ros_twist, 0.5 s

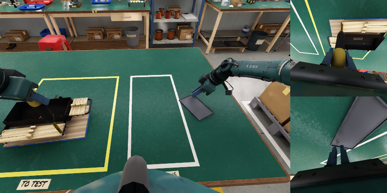R 615 -286 35, 22 42 -88, -88 47 0, 12. L 422 304 223, 43 -8 -90, 18 98 0, 35. Base. Camera 110 -5 534, 70 -4 -71, -6 -100 0

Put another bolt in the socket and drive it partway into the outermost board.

right_twist: {linear: {x: 0.000, y: 0.001, z: -0.019}, angular: {x: 0.00, y: 0.00, z: 0.08}}
right_gripper: {position: 0.012}
left_twist: {linear: {x: 0.000, y: 0.000, z: 0.000}, angular: {x: 0.00, y: 0.00, z: 0.00}}
left_gripper: {position: 0.000}
cmd_vel: {linear: {x: 0.000, y: 0.000}, angular: {z: 0.000}}
